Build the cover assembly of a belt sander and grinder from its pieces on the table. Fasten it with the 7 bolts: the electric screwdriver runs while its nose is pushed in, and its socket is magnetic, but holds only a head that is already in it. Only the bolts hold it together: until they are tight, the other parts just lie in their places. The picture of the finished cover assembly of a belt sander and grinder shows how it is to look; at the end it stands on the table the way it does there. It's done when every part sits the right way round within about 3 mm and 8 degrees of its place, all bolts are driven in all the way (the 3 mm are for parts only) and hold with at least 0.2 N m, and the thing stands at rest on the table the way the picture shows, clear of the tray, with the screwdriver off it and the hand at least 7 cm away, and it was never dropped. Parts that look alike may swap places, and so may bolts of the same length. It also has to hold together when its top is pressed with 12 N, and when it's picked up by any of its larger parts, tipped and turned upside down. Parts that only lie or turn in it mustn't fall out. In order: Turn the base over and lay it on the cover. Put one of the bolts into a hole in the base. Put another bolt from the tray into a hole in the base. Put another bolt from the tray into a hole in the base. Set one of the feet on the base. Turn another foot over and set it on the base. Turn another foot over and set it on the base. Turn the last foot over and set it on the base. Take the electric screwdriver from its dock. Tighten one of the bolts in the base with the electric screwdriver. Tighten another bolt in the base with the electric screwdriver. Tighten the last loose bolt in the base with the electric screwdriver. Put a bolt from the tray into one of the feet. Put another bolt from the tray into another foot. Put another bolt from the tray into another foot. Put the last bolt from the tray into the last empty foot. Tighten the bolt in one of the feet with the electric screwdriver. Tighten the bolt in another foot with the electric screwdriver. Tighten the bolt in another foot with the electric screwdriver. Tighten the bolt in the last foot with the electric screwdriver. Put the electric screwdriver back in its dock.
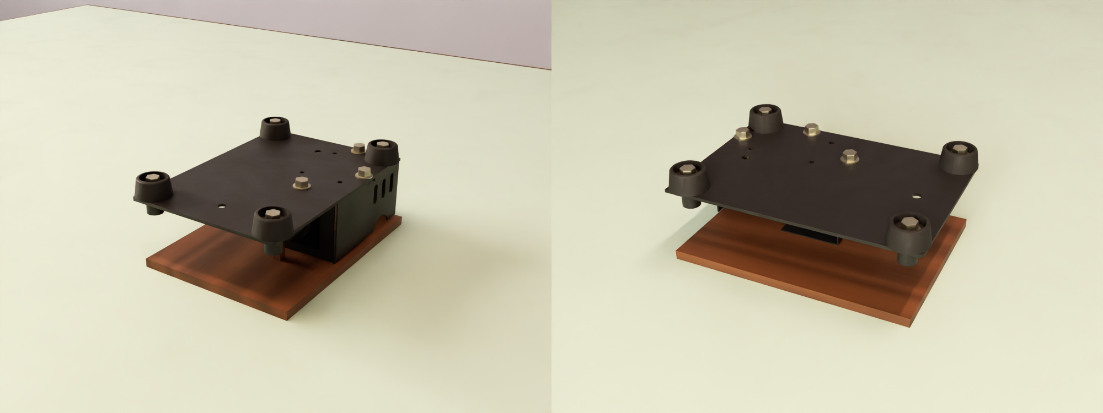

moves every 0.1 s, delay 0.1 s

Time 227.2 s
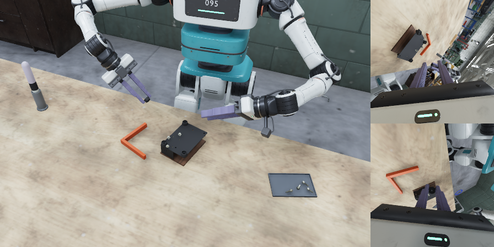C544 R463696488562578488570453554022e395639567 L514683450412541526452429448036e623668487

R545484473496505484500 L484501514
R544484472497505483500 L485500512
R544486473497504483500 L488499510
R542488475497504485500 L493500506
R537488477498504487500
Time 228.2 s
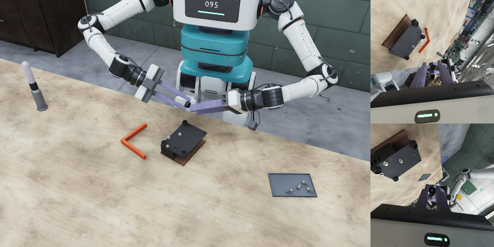C544 R501683465588540473548429551022e403652548 L505683458412541526452429448036e621671487

hold
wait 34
L497501502
L493501505
L490501507
L491500507
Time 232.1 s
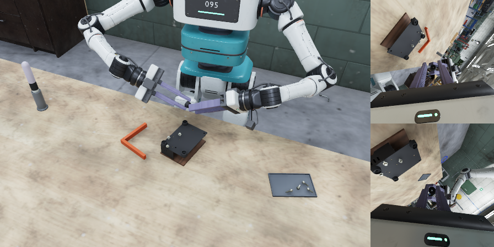C544 R501683465588540473548429551022e403653548 L503683459412541526452429448036e621671487

L492499507
L494500506
L496500503
hold
hold
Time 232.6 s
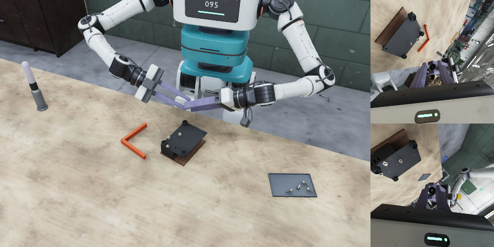C544 R501683465588540473548429551022e403653548 L500683462412541526452429448036e619672487

L500500500500500500464
hold
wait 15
R500500500500500500514
hold
hold
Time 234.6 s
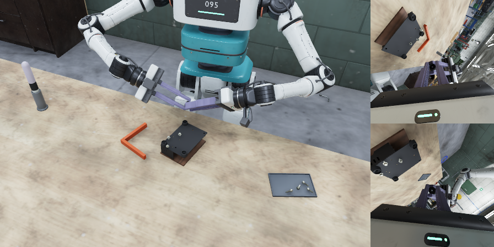C544 R501683465588540473548429551022e403653548 L500683462412541526452429448021e619672487

hold
hold
hold
R497500503 L503500497
R491500508 L508500493
R484500514500500501516 L512501491495502500500
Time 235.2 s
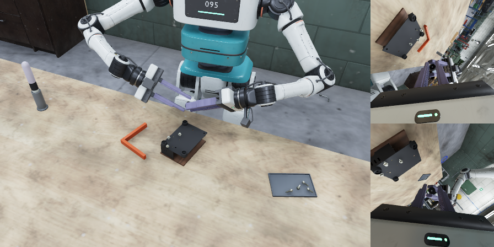C544 R500683466588540473548429551036e403652548 L501683461412541526452429448021e619672487

R477500520500499502500 L512505494487506500500
R469499521498498504500 L511509498479510500500
R460498519497497507500 L509512501472513500500
R455497517496496510500 L509514503469515500500
R452497515495495512500 L509514504469516500500
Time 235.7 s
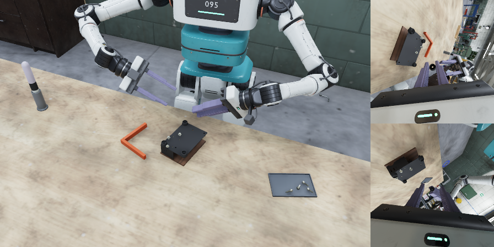C544 R483683476585547474553435555052e398647561 L507687459416549524447417485021e622671487

R452497514495494513500 L510514504470517500500
R452497514496494513500 L510513503470518500500
R452496514496494513500 L510513503471519499500
R451496514496494513500 L510513503471520498500
R451496514497493513500 L510513503472521498500
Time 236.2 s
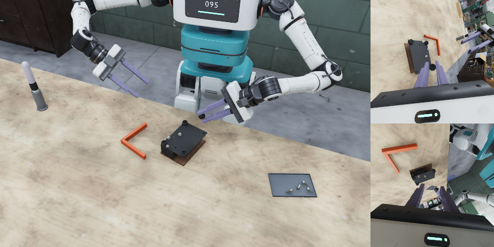C544 R457680484574563477560454566052e395638573 L512695461424562519452427548021e625669488

R451496514497493513500 L509513503473521498500
R451496514497493513500 L509513503473522498500
R450496514497493513500 L510513504474523497500
R450495514497492513500 L510513504475524496500
R449496515498492512500 L509513503475524496500
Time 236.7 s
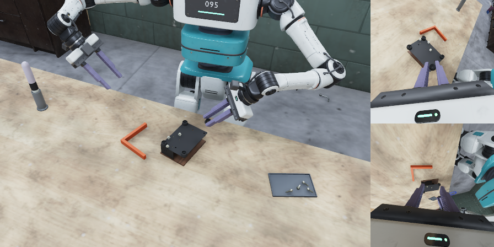C544 R430678492560578481559473576052e394633579 L518702463434574513480466592021e627667488

R448495514499492512500 L508513504478523497500
R449495514499492512500 L506512504481520497500
R451494514499491513500 L503513503487515497500
R451494514499491513500 L499514501494507498500
R451494514499491512500 L498511500
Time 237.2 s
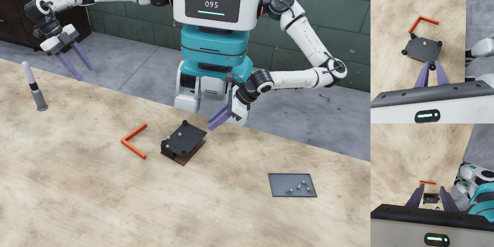C544 R402675500543589487551488585052e394631579 L520709465443582508514500599021e628666488

R451495514500491512500e500494495 L498505500
R450495514500491512500 L499501500
R449495514500491512500
R449496514501490512500
R450495513501490513500
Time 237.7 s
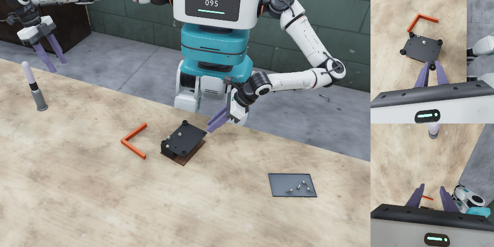C544 R375672508526596492537498593052e394628576 L520711465443582508514500599021e627666488

R450495514502490513500
R448494515502490512500
R450495514502491511500
R454495511502492511500
R465498508502493509500
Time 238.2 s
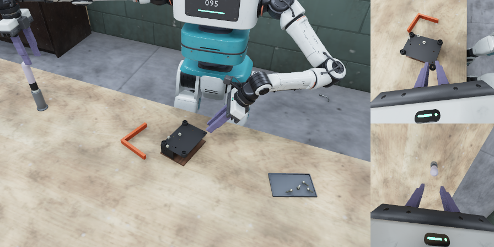C544 R348669517508600498520501598052e394625569 L520711465443582508514500599021e627666488

R479503504502496506500
R490505501501498504500
R496503500
hold
hold
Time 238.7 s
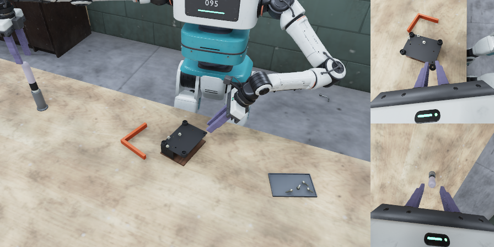C544 R340669519500600500514500599052e394624565 L520711465443582508514500599021e627666488

hold
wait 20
L498500500
L492502501
L486503502
L486505502
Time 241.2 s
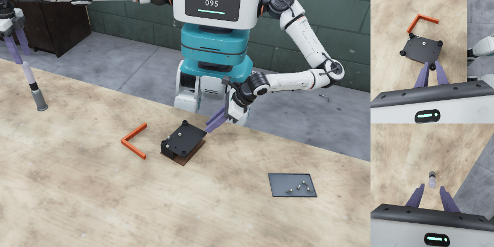C544 R340669518500600500514500599052e394624565 L518712465443582508514499599021e626667488

L490507501
L495507500
L498507500
L500505500
L500503500
